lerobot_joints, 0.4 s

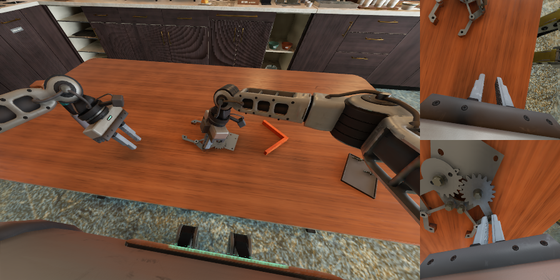R joints 77 9 -95 77 -88 67 131, 430 68 802, -12 28 -95, -91 -42 -1, 9. L joints 24 77 -31 112 -81 77 -64, 360 302 863, 0 -43 -90, -100 0 0, 24. Torso joints 372. Base. Head 8 52. Camera 114 10 1238, 61 8 -79, 14 -99 0
{"right_j1.pos": 76.6, "right_j2.pos": 9.0, "right_j3.pos": -95.4, "right_j4.pos": 76.9, "right_j5.pos": -88.1, "right_j6.pos": 67.4, "right_j7.pos": 130.9, "right_grip.pos": 8, "left_j1.pos": 24.0, "left_j2.pos": 76.9, "left_j3.pos": -30.7, "left_j4.pos": 112.2, "left_j5.pos": -80.8, "left_j6.pos": 77.4, "left_j7.pos": -64.4, "left_grip.pos": 22, "t1.pos": 372.2, "forward.pos": 0.0, "left.pos": 0.0, "turn_left.pos": 0.0, "pan.pos": 7.9, "tilt.pos": 52.0}

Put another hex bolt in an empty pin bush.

{"right_j1.pos": 77.0, "right_j2.pos": 8.7, "right_j3.pos": -95.5, "right_j4.pos": 76.9, "right_j5.pos": -88.1, "right_j6.pos": 67.9, "right_j7.pos": 131.2, "right_grip.pos": 22, "left_j1.pos": 24.0, "left_j2.pos": 76.9, "left_j3.pos": -30.7, "left_j4.pos": 112.2, "left_j5.pos": -80.8, "left_j6.pos": 77.4, "left_j7.pos": -64.4, "left_grip.pos": 22, "t1.pos": 372.3, "forward.pos": -0.1, "left.pos": 0.0, "turn_left.pos": 0.0, "pan.pos": 7.9, "tilt.pos": 52.0}
